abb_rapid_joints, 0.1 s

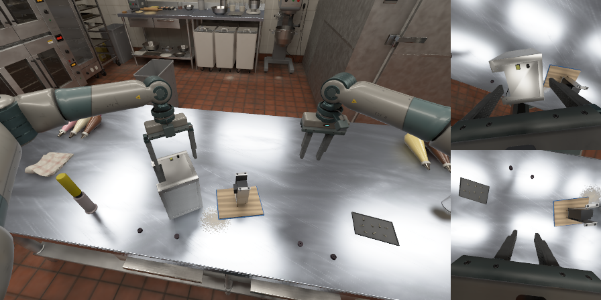R joints 85 35 -85 86 -95 91 -128, 679 -217 248, 0 0 -100, 1 100 0, 47. L joints 86 47 -91 98 -83 87 84, 590 264 235, -14 -10 -98, 55 -83 0, 126. Torso joints 782. Camera 138 13 752, 71 11 -69, 15 -99 0
T_ROB_R: MoveAbsJ [84.5,34.9,-85.3,86.4,-94.7,91.4,-128.5], vmax, fine, tool0;
T_ROB_R: g_MoveTo 46.8;
T_ROB_L: MoveAbsJ [86.4,46.9,-91.5,98.0,-83.3,86.9,84.2], vmax, fine, tool0;
T_ROB_L: g_MoveTo 125.8;
Set_torso [782.4];

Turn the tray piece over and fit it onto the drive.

T_ROB_L: MoveAbsJ [85.4,46.9,-91.8,97.9,-84.0,86.2,83.6], vmax, fine, tool0;
